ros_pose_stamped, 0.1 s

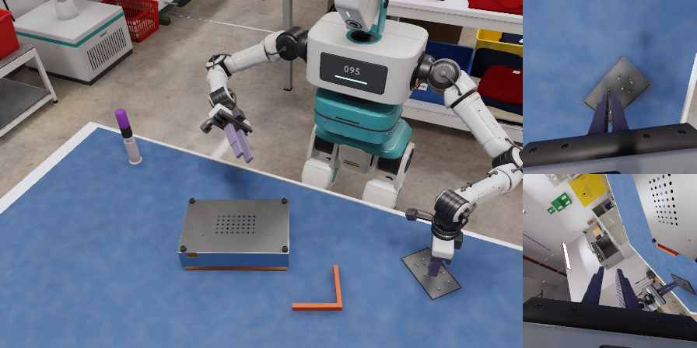R 510 -162 292, 69 72 -6, -51 43 -74, 26. L 453 386 40, -1 5 -100, -98 -20 0, 7. Base. Camera 1268 360 1111, -61 -38 -70, -49 87 -5
right_pose: {position: {x: 0.5098, y: -0.1616, z: 0.2918}, orientation: {x: -0.534, y: 0.495, z: -0.011, w: 0.685}}
right_gripper: {position: 0.0262}
left_pose: {position: {x: 0.4525, y: 0.3858, z: 0.0404}, orientation: {x: -0.773, y: 0.633, z: 0.019, w: 0.015}}
left_gripper: {position: 0.0073}
base: {forward: 0.0000, left: 0.0000, turn_left: 0.000}

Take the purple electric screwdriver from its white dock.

right_pose: {position: {x: 0.5292, y: -0.2258, z: 0.3270}, orientation: {x: -0.359, y: 0.575, z: 0.063, w: 0.732}}
left_pose: {position: {x: 0.4525, y: 0.3858, z: 0.0403}, orientation: {x: -0.773, y: 0.633, z: 0.019, w: 0.016}}
left_gripper: {position: 0.0086}
base: {forward: -0.0001, left: 0.0001, turn_left: 0.000}
